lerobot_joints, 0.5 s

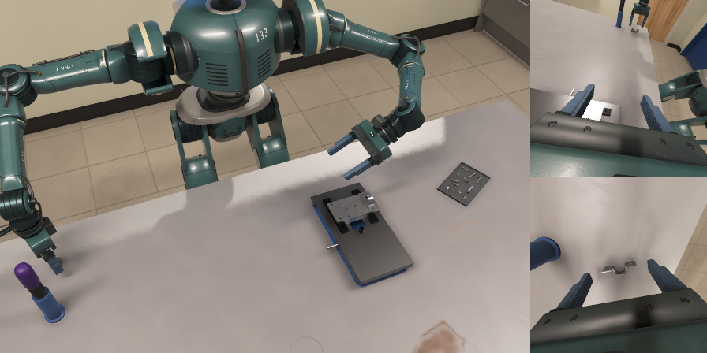R joints 91 97 -114 91 -90 68 -117, 305 -590 49, 0 0 -100, -94 -35 0, 98. L joints 30 67 -36 112 -56 63 -68, 389 176 182, 0 -87 -49, -100 0 0, 82. Torso joints 365. Base. Camera 1115 -304 1091, -62 23 -75, 36 93 0
{"right_j1.pos": 90.9, "right_j2.pos": 96.9, "right_j3.pos": -113.5, "right_j4.pos": 90.6, "right_j5.pos": -90.3, "right_j6.pos": 67.5, "right_j7.pos": -117.0, "right_grip.pos": 89, "left_j1.pos": 30.0, "left_j2.pos": 67.1, "left_j3.pos": -36.4, "left_j4.pos": 112.1, "left_j5.pos": -56.4, "left_j6.pos": 62.6, "left_j7.pos": -68.1, "left_grip.pos": 75, "t1.pos": 364.6, "forward.pos": 0.0, "left.pos": 0.0, "turn_left.pos": 0.0}

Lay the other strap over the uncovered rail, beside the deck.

{"right_j1.pos": 89.7, "right_j2.pos": 96.0, "right_j3.pos": -114.7, "right_j4.pos": 90.0, "right_j5.pos": -89.9, "right_j6.pos": 65.2, "right_j7.pos": -116.3, "right_grip.pos": 75, "left_j1.pos": 30.1, "left_j2.pos": 67.0, "left_j3.pos": -36.5, "left_j4.pos": 112.0, "left_j5.pos": -56.5, "left_j6.pos": 62.8, "left_j7.pos": -68.0, "left_grip.pos": 75, "t1.pos": 364.6, "forward.pos": 0.0, "left.pos": 0.0, "turn_left.pos": 0.0}
